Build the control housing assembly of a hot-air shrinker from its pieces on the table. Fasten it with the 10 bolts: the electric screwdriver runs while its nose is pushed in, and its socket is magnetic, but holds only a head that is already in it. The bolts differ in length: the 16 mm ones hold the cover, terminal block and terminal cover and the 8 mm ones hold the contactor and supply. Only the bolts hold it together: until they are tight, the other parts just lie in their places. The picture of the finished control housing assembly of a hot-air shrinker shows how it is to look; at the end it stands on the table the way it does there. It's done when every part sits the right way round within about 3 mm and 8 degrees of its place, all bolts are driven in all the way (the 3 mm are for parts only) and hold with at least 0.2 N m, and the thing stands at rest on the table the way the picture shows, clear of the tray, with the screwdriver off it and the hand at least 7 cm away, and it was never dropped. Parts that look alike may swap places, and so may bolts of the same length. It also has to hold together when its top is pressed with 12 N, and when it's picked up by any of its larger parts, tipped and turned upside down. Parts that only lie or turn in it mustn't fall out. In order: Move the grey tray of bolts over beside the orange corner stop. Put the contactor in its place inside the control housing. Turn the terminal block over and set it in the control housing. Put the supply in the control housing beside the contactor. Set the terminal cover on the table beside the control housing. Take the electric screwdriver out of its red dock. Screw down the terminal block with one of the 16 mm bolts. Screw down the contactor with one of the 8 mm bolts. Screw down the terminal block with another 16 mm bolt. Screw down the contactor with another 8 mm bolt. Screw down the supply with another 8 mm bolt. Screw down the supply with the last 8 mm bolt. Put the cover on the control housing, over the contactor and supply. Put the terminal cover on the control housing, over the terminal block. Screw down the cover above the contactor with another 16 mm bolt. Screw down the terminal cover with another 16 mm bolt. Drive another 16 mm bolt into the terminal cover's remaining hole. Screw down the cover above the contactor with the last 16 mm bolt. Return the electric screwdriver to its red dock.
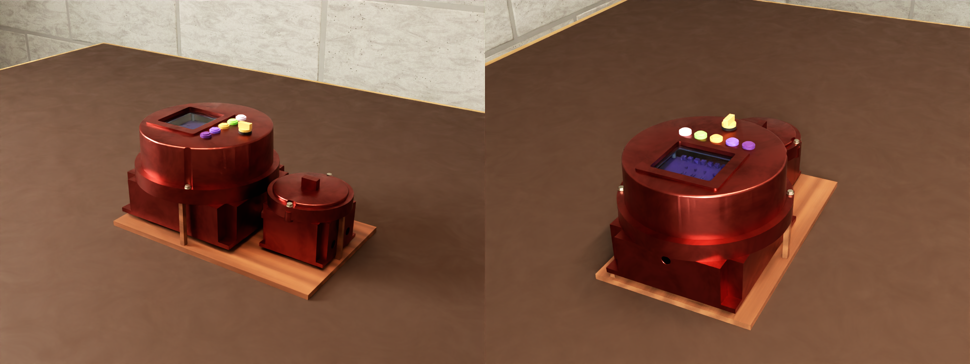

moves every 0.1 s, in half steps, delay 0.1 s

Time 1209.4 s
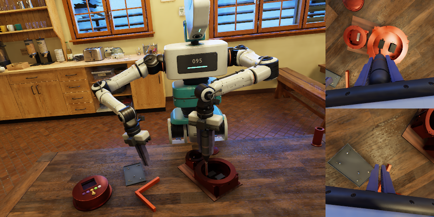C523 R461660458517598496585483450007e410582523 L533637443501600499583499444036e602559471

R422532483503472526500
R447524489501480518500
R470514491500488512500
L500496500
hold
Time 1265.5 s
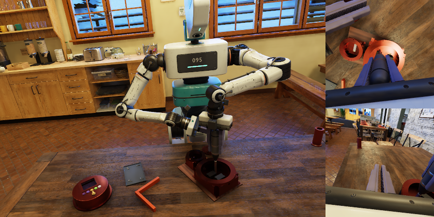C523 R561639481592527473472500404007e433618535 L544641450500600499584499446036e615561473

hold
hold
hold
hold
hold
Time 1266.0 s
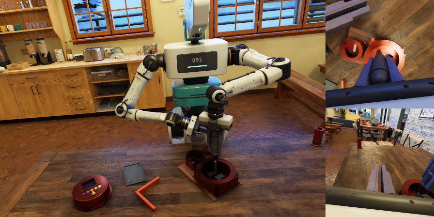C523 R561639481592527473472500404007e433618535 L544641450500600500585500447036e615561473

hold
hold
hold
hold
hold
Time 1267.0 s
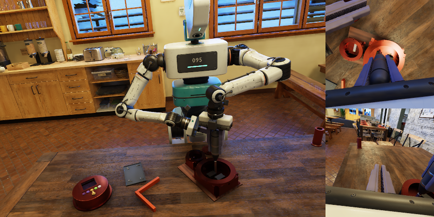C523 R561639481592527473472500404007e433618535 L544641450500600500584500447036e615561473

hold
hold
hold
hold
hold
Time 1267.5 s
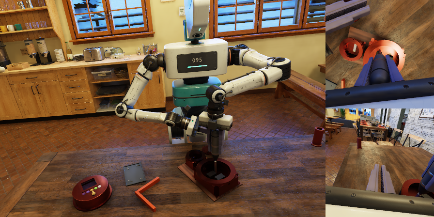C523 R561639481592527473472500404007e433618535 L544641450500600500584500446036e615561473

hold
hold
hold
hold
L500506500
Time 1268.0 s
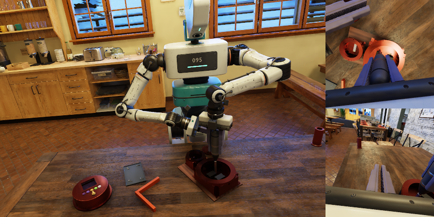C523 R561639481592527473472500404007e433618535 L544641450500600500584500446036e615561473

L500508500
hold
L500508500
hold
hold
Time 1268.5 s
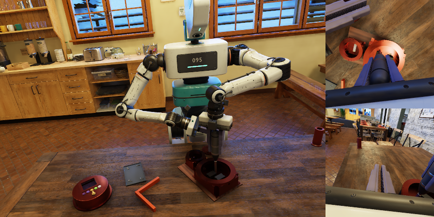C523 R561639481592527473472500404007e433618535 L544641450500600500585500447036e615562473

hold
hold
L500508500
hold
hold
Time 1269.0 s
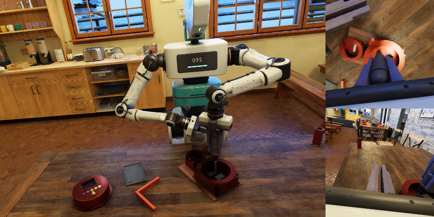C523 R561639481592527473472500404007e433618535 L544642450500600500585500447036e615562473

hold
hold
hold
L500508500
hold
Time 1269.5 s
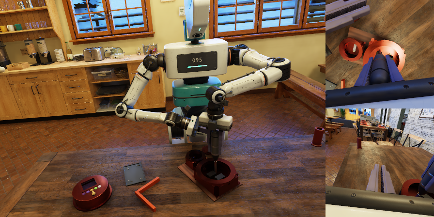C523 R561639481592527473472500404007e433618535 L544642450500600500585499447036e615562473

hold
hold
hold
L502508500
hold
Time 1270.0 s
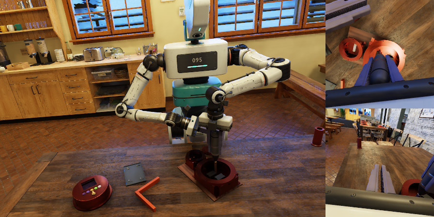C523 R561639481592527473472500404007e433618535 L544642450500600500585500447036e615562473

hold
L500508500
hold
hold
hold
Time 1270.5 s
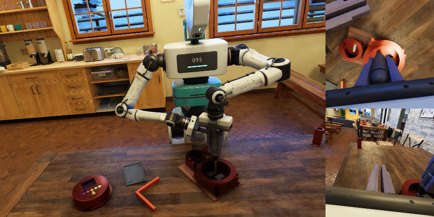C523 R561639481592527473472500404007e433618535 L544642450500600500585500447036e615562473

hold
hold
hold
hold
hold
hold
hold
hold
hold
hold
hold
hold
L500508500
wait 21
L500504500
L500500500e502494500
L500492500
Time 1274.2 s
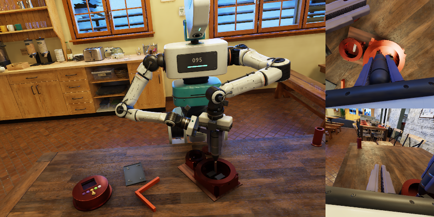C523 R561640481592527473472500404007e433619535 L544641450500600500585500447036e615561473

L500482500
L500464502
L500442500
L502434502
L502434502
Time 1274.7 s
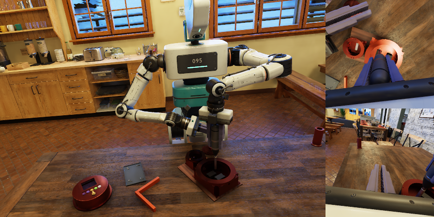C523 R561639481592527473472500404007e433619535 L544631450500600499584500446036e616556473

L500448500e500470502
L500466500
L500484500
L500494500
hold
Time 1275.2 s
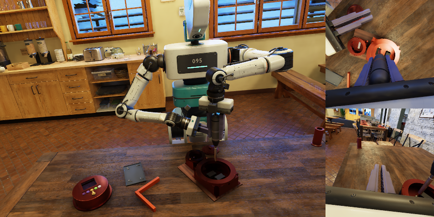C523 R561639481592527473472500404007e433619535 L545623450500600500585500447036e616552473

hold
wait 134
R498500500500500500540 L502496500
R487500496500500502540 L511494502
R472502493499498506540e475476486 L521490506
R449504487496496513540 L543482511
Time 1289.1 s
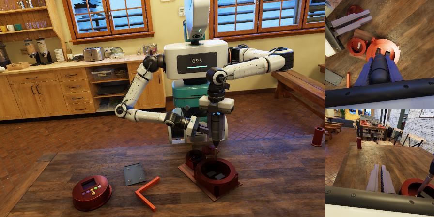C523 R559640481592528473472499404007e430617534 L546623451500600500584500446036e619551474

R427506480493496519540 L561476514
R413508477492496524540 L576472515
R406510474492494526540e441420488 L584470518e575484535
R402508473492494526540 L587468521
R398506473493494528523 L589468521
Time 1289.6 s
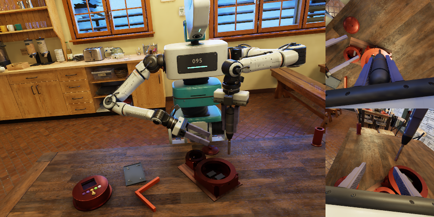C523 R537642475586545474477488403101e415597531 L565616455499600499584500447036e638548482

R400506475493492528500 L589468521
R402508475492490526500 L585468520
R402510475494490525500 L578472517e556492551
R402508475494492525500 L568476514
R400508473494490525500 L549482512
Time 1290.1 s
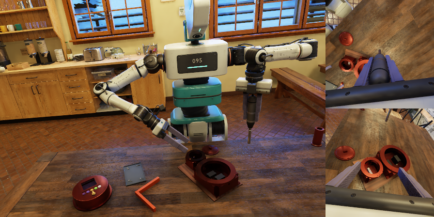C523 R509644468574564477490477403114e407583535 L588608460500600499584500447036e656547497

R397508471495490527500 L530488507
R398506473497490527500 L513494502
R400506475496490525500
R402506475496490525500 L500498500
R402506477498488525500
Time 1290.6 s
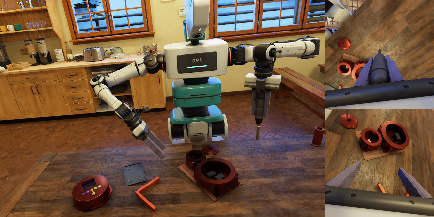C523 R482645460559579480505472404114e404576537 L594607461500600500584500446036e658548499

R398506473499488527500
R396506474499486527500
R396506474499486527500
R398506473498488525500
R402506475500488524500
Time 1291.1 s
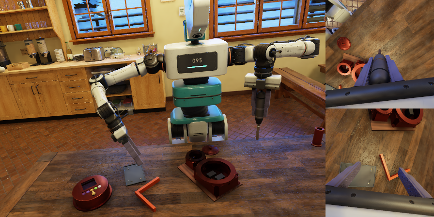C523 R453647453540590486524474406114e405575534 L594607461500600500585500447036e658548499

R400506475500486524500
R398506475501486526500
R396504476503486526500
R396502476503486526500
R400504475502486524500
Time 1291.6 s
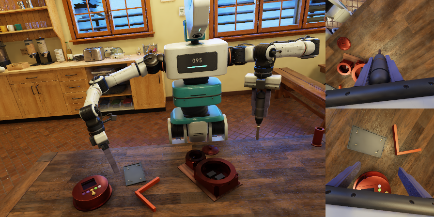C523 R425648447521597491541483411114e407576527 L594607461500600500585500447036e658548499

R406504476502486524500
R413504479502488522500
R436502485501492516500
R462502491502494510500
R481500495501498506500
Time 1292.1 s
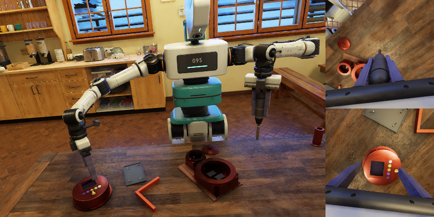C523 R403649442504600495553493416114e411577519 L594607461500600500585500447036e658548499

R495500497499500504500
hold
hold
hold
hold
hold
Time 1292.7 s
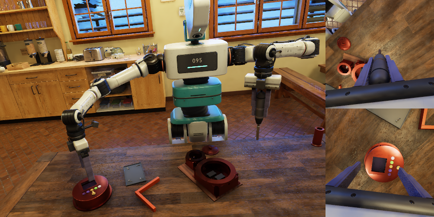C523 R402649441502600495554495416114e411577519 L594607461500600500585500447036e658548499

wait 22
R498504500
R498510500
R498522502500500498500
R498534502
R498540500
R500540500
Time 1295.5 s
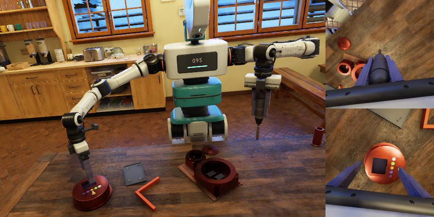C523 R402655441503600495554494416114e412579518 L594607461500600500585500447036e658548499

R500536498500500500500
R500530498
R500522498
R502516500
R500512500
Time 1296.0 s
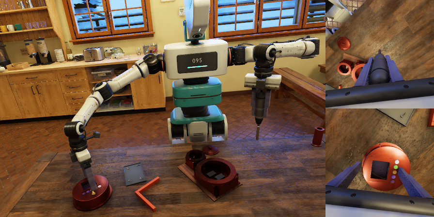C523 R402663441503600495554494416114e413582517 L594607461500600500585500447036e658548499

R500508500
R500504500
R500504500500500500460
R500504500500500500460
R500504500502500500460
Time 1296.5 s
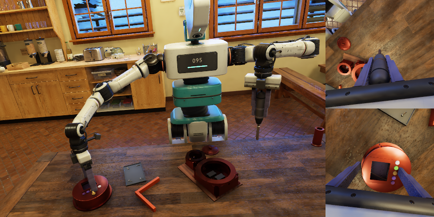C523 R402664441504600494554493416114e414582517 L594607461500600500585500447036e658548499

R498504502502500502460
R500504502502500502490
R500504500502500502490
R500504500502500502490
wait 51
R500502500
R500500500
R500490502
R500476502
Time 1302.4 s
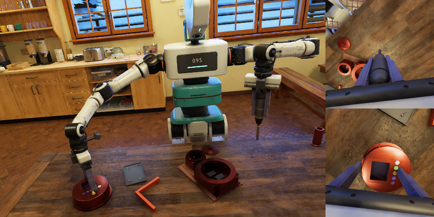C523 R402664441503600495554494416109e413582517 L594607461500600500585500447036e658548499

R502460500500502500500
R506444497498504498500
R516446497498510498500
R528460497498518500500
R542474497498526500500
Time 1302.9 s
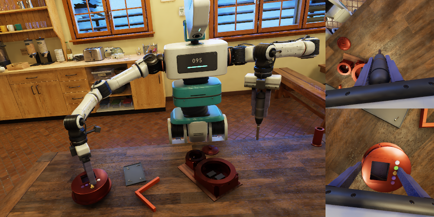C523 R405653441502600495546495412109e411578518 L594607461500600500585500447036e658548499

R552482497500532498500
R555486498500534498500
R557488498498536498500
R557488498498536498500
R557488498500536498500
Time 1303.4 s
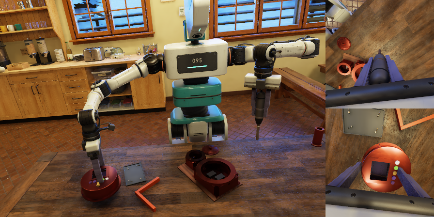C523 R420650440501600494515494401109e411579519 L594607461500600500585500447036e658548499

R558488496500536500500
R558488496498534500500e506500487
R555488498498534498500
R555488498498536498500
R557488498500536500500
